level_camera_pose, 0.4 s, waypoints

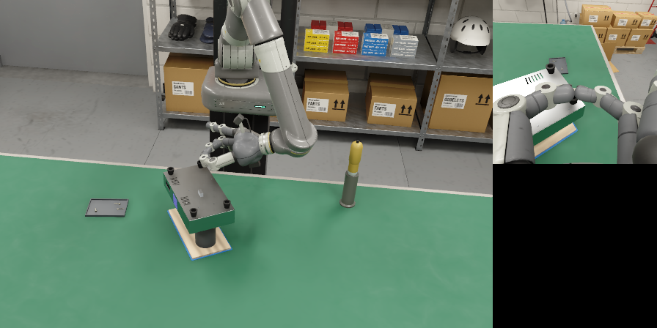R -97 848 1288, -93 32 16, 17 0 99, 0, tips 0 -13 158, 30 115 165, 0 10 160, -30 116 164. Base. Camera 1031, 2 56 83, 100 -3 0
R476712572407532516517500599000t500500500i500500500m500500500r500500500 B500500500

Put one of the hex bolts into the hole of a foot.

R475714572t500500499i500505496m500499499
